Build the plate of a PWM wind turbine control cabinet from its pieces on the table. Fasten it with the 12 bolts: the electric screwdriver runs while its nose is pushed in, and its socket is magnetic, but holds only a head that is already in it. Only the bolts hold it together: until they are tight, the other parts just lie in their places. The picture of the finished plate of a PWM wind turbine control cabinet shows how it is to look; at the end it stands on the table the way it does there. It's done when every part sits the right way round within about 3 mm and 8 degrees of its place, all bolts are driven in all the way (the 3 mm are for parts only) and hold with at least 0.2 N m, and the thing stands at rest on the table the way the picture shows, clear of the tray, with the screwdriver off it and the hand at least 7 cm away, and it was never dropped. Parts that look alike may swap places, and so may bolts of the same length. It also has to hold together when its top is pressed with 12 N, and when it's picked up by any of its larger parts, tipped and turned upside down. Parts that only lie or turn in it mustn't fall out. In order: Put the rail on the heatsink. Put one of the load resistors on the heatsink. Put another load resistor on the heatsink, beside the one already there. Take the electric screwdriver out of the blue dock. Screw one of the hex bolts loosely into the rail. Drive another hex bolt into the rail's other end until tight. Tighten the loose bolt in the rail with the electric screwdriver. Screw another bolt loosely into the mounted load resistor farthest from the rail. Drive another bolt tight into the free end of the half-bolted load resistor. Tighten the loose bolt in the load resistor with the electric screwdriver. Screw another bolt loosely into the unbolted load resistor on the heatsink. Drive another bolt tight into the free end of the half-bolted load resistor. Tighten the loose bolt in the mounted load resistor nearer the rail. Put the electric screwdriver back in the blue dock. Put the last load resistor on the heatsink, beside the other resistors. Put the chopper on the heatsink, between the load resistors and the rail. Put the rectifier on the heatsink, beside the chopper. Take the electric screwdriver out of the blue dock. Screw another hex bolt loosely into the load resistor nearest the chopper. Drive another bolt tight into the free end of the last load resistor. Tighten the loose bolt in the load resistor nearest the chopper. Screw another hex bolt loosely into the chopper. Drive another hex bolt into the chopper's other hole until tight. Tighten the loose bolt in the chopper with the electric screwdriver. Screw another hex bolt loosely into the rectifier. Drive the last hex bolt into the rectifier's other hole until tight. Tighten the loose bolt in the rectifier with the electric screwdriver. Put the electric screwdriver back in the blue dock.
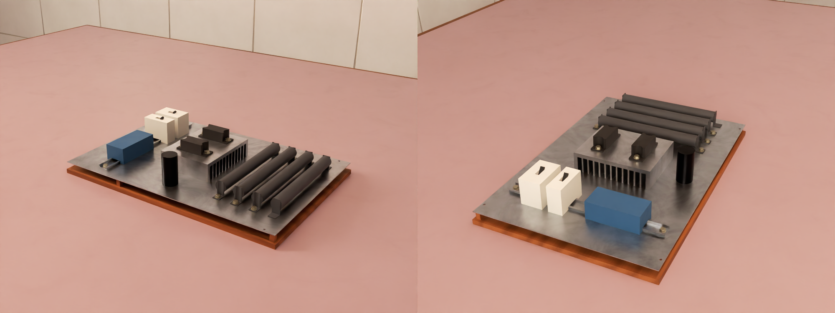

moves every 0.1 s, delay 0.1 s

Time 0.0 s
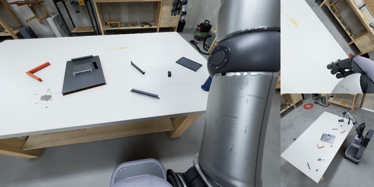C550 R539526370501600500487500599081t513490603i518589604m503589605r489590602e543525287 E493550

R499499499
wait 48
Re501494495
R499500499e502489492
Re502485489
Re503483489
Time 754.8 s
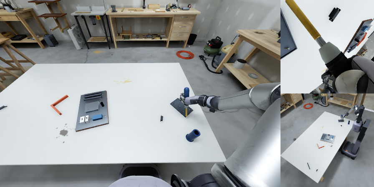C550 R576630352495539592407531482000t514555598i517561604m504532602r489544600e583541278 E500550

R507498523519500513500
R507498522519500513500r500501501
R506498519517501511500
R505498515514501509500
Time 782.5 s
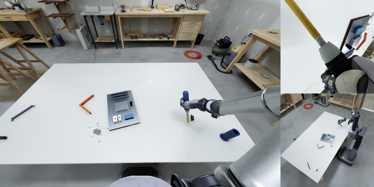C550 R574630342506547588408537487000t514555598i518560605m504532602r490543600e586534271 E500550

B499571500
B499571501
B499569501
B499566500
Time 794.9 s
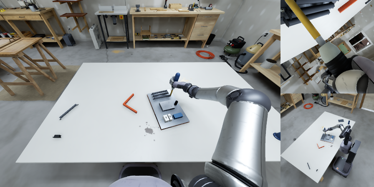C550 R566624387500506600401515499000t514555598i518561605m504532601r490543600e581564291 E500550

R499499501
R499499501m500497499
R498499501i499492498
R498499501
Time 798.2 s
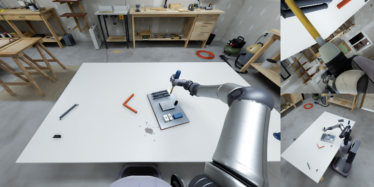C550 R566619388500506600401515499000t514555598i518560604m504530601r490544600e580561291 E500550

R499488498t502513492
R499493497499500499500
R499497489498500499500m501495496r500500501
R499498480496500498500m501494496
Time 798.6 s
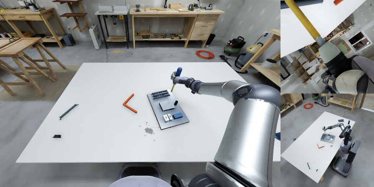C550 R566615388500506600401515499000t514555598i518560604m504531601r490544600e580557289 E500550

R499498466493500497500
R498498455491500495500m500497498r500499499e515469472
R498498445489500494500
R497499441488500494500m500497499r500499499
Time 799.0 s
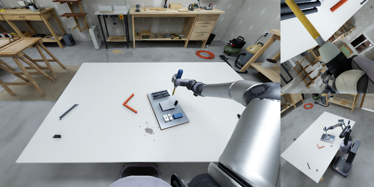C550 R566615380500512599402518498000t514555598i518560604m504531600r490544600e583551284 E500550

R496501442487500494500m500498500
R495502449487500494500r500500501
R494504467487500494500m500496498r500501501
R493505487488500494500
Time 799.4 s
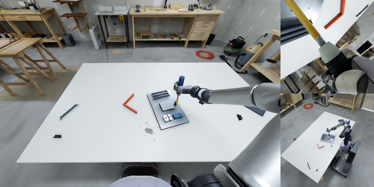C550 R565616362502524597403524496000t514555598i518560604m504532602r490543600e586541274 E500550

R493505505489499494500r500499500
R494504514491500495500m500496498
R496502514
R498501509497500499500r500501500
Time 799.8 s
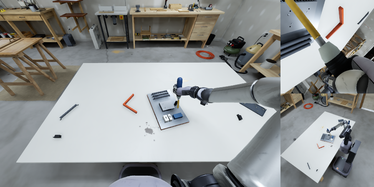C550 R563618361503535593405529492000t514555598i518560604m504532602r490544601e581536275 E500550

hold
Rm500496497
Rr500498499
Ri499493499r500498499
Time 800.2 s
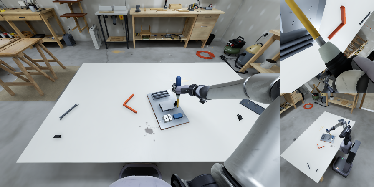C550 R563619363504538593405530492000t514555598i518560604m504532602r490545601e578537278 E500550

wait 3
Ri500492499
Rm500497499
hold
hold
Rm500496497r500500501
hold
hold
R499498500m500497499r500502500
R499497502501500500500
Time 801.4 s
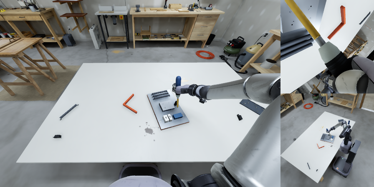C550 R563619363504538593405530492000t514555598i518561605m504532601r490544601e578537278 E500550

R500496508503500501500r500501500
R501494517506500503500r500498499
R503493526510500506500
R504491534512500507500m500496497
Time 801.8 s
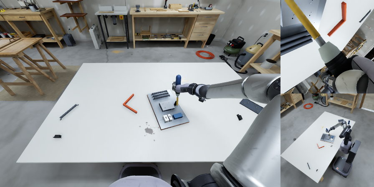C550 R564618367503534594404528493000t514555598i518561605m504532602r490544600e579538279 E500550

R505491537514500508500
R505491539515500508500
R505493538515501508500e506535517
R504495535514501507500m500497499
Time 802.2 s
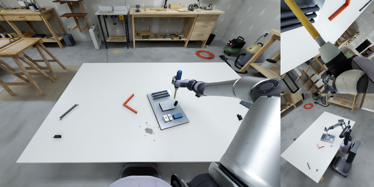C550 R565615379500519598402521496000t514555598i518561605m504532601r490544600e581546284 E500550

R502501528511501506500
R500509518508500504500
R499515509
R499519503
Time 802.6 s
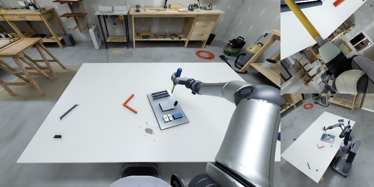C550 R566617388500508600401515499000t514555598i518561605m504532602r490544600e581557289 E500550

R499517500m500496497
R499512499
hold
Rm500497499
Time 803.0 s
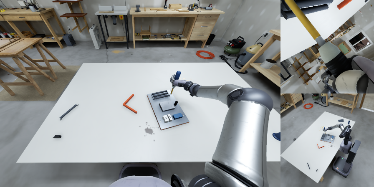C550 R566622388500506600401515499000t514555598i518561605m504532601r490544600e580563291 E500550

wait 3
Rm500496497
hold
hold
Rt501513492
Rm500497499
hold
hold
R499499499
R498500499r500500501
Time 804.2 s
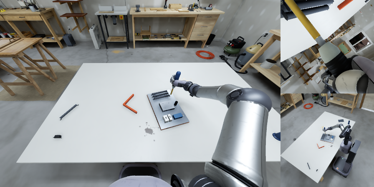C550 R566622388500506600401515499000t514555598i518561605m504532602r490544600e580563291 E500550

R497501499
R496502499
R496503499r500502500
R496502499
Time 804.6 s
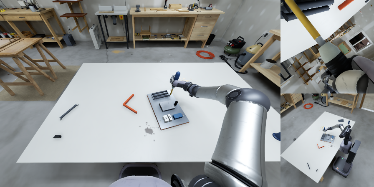C550 R566623388500506600401515499000t514555598i518561605m504532602r490544601e580564292 E500550

R497501499r500501500
Rr500498499
hold
hold
Rm500496497
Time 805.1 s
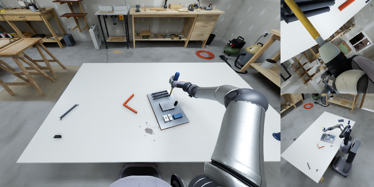C550 R565624389500506600401515499000t514555598i518561605m504532602r490544600e580564292 E500550

hold
hold
Rm500497499
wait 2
R498499499
R498500499m500496497
R498501499
R499501499
hold
R500500498m500497499
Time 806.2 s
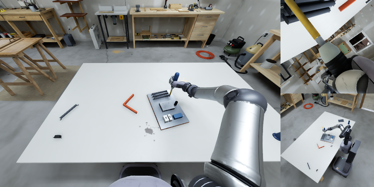C550 R565625389500506600401515499000t514555598i518561605m504532601r490544600e580565292 E500550

Ri499492498
hold
R499499499
hold
hold
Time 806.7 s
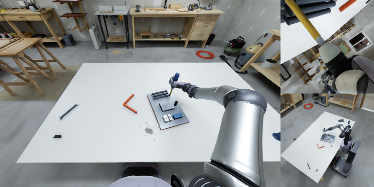C550 R565626388500506600401515499000t514555598i517560604m504532602r490544600e580565292 E500550

Ri500493499m500496497
hold
hold
Rm500497499
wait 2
Rm500496498
hold
R499499499
R499500499
Rm501496497
R498501499
Rt501513492m501495497
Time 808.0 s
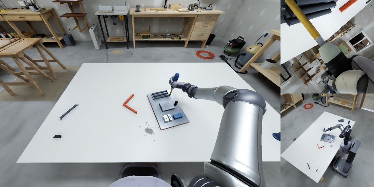C550 R565626389500506600401515499000t514555598i518560605m504532602r490544600e580566292 E500550

R498501499m501494496
hold
hold
Rm501496498
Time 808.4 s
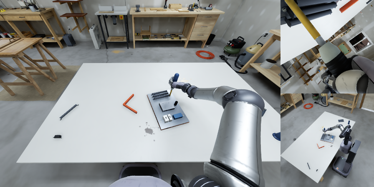C550 R565627389500506600401515499000t513555598i518560605m504531600r490544600e579566293 E500550

hold
hold
Rm501495497
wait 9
Rt502514491m501496497
hold
R500500500
R500501500t502513492m500496498
R500502501
R499503500i499492499m500497499
R499504500m500498499
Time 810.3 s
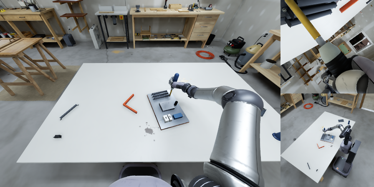C550 R565627389500507600401515499000t514555598i518560605m504531601r490544600e579567293 E500550

Rm500498499
R500503500t502514491
R500503500
hold
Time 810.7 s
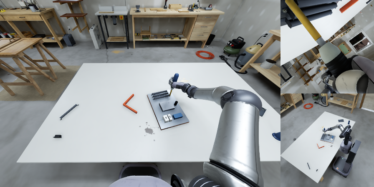C550 R565627389500507600401514499000t514555598i517561605m504532602r490544600e579567294 E500550

Rt502513492i500492498
hold
hold
hold
